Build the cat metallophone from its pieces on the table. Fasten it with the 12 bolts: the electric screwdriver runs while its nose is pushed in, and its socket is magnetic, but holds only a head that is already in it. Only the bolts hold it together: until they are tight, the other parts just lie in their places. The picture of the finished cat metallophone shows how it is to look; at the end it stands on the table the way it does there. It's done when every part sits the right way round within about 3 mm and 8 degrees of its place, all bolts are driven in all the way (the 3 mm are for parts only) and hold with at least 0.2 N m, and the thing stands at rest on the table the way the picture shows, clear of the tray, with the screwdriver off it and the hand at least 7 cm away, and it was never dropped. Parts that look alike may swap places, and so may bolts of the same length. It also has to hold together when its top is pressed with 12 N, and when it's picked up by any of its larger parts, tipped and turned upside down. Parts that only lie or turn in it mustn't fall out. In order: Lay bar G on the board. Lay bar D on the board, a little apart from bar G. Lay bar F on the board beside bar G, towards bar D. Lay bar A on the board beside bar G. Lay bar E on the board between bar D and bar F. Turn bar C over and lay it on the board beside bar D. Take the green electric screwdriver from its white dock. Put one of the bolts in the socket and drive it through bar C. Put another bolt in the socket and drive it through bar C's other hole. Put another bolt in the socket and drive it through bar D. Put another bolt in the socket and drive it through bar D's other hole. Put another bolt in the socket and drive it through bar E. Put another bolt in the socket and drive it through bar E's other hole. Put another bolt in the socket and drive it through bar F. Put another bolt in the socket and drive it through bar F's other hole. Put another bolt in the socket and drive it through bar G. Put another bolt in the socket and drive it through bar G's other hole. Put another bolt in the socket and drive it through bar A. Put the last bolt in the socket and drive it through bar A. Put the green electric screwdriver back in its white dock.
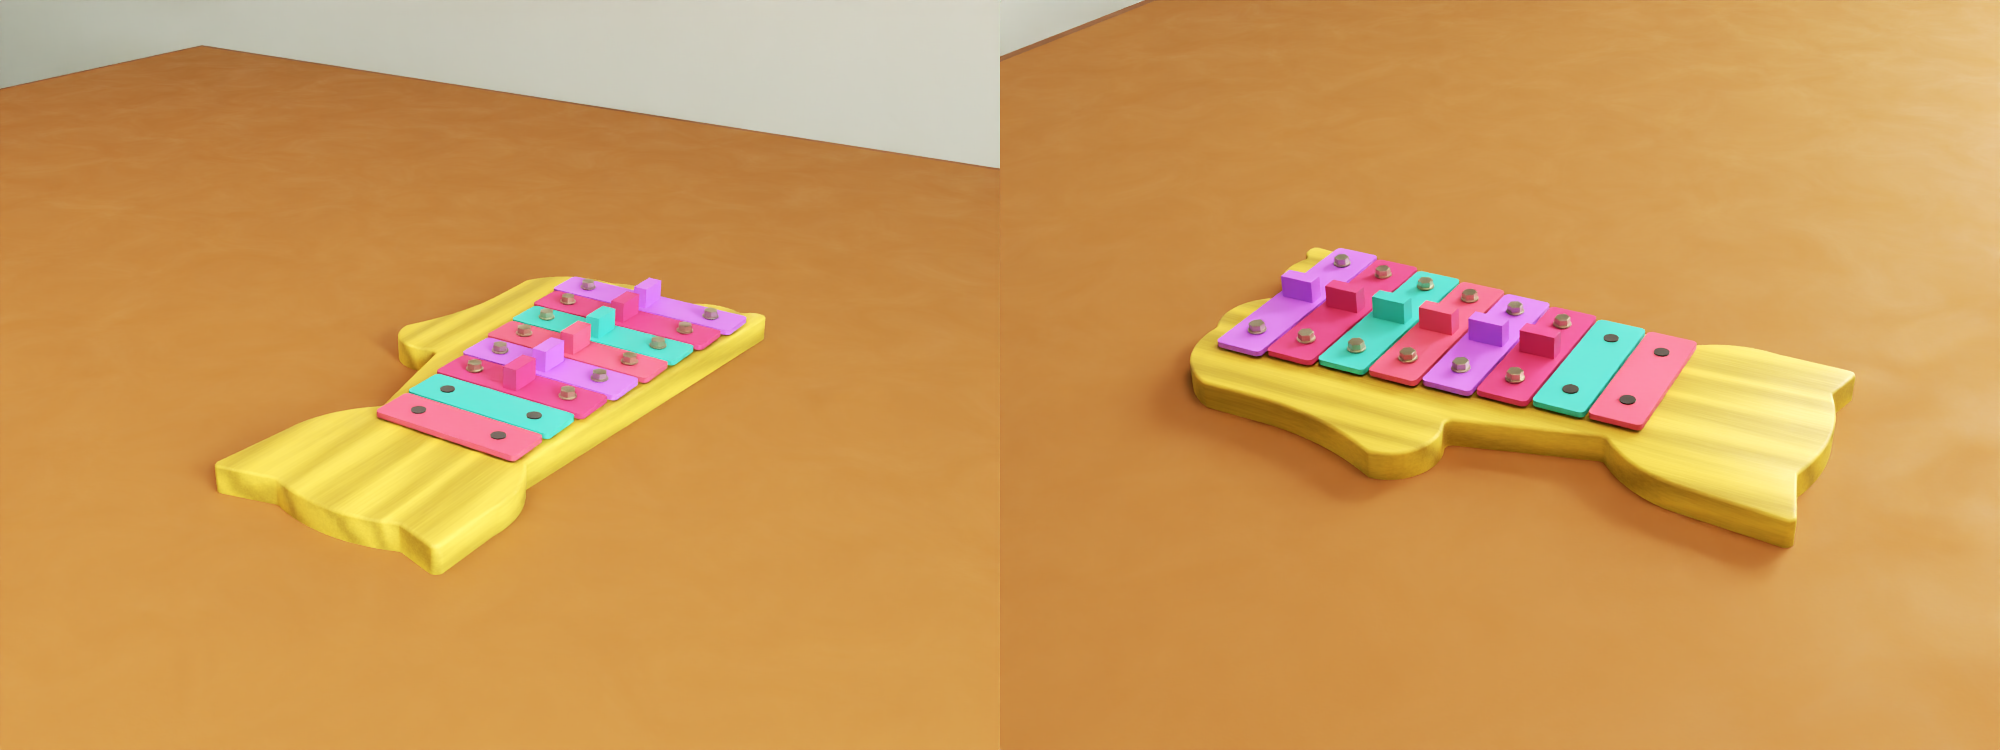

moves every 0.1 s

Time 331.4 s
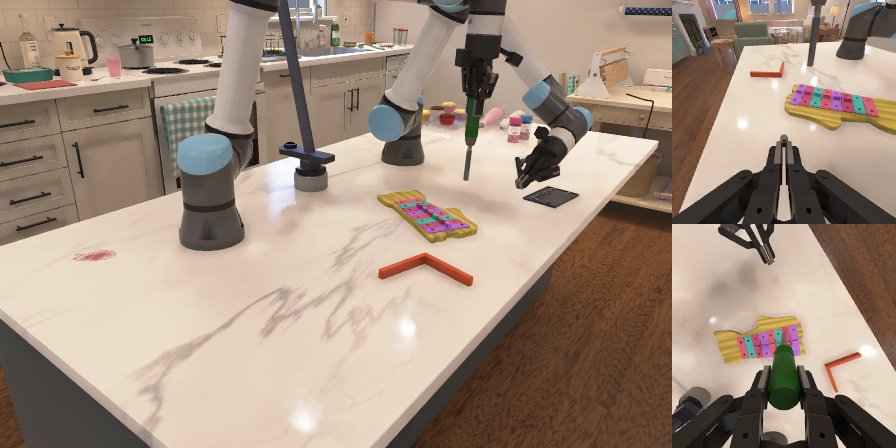C523 R582556550498600500524500403029 L620606567433543440434501575003

R548491520500491500500
R547491520501491500500
R546491521501491499500
R545492520500491499500
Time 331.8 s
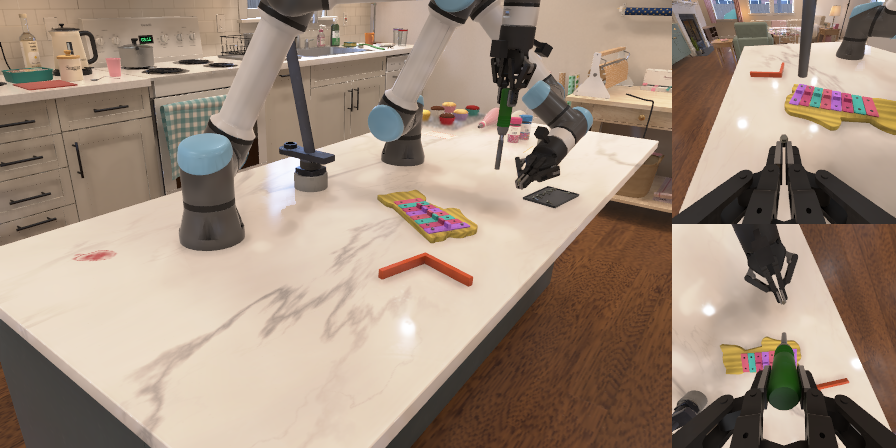C523 R603551559498600500537501407029 L620606567433543440434501575003

R542498519500492500500
R536505516501493500500
R520515508
R507520502500499499500
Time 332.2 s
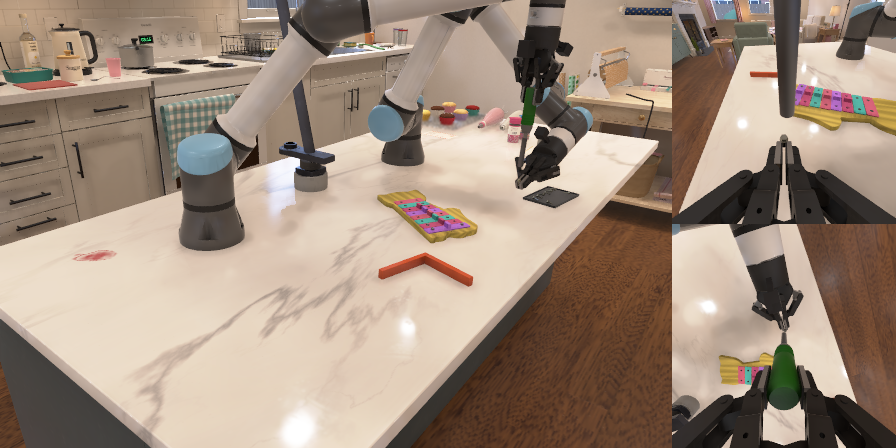C523 R617554566498600500546501411029 L620606567433543440434501575003

R501516500 L500499500
R500509500
hold
L500500500
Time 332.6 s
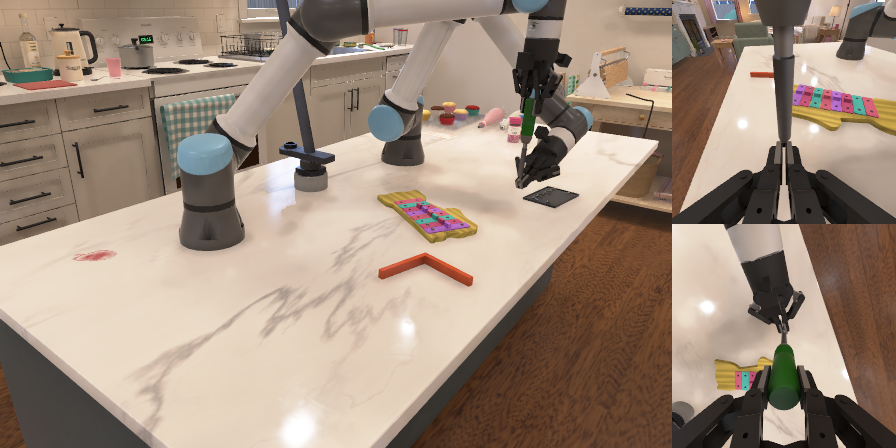C523 R618559566499600500546500411029 L620606567433543440434501575003

hold
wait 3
R500500500
hold
hold
